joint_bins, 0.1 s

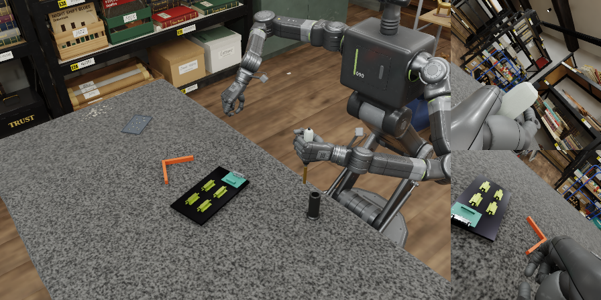R joints 90 75 -96 116 58 -57 52, 470 -338 176, 1 0 -100, 100 -2 1, 1, tips 18 35 107, 18 59 108, 6 44 74, -10 40 66, -21 39 60. L joints 38 39 -40 102 129 -15 13, 521 48 315, -3 -99 11, -99 1 -14, 0, tips 34 -64 102, 20 -38 66, 6 -38 67, -9 -34 63, -21 -33 60. Torso joints 293. Base. Camera 1379 843 1155, -46 -64 -61, -78 62 -5

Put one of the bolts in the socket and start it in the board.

128 128 128 128 128 128 128 3 128 128 128 128 128 128 128 128 128 128 128 128 128 128 128 128 128 128 128 128 128 128 0 128 128 128 128 128 128 128 128 128 128 128 128 128 128 128 128 133 112 128
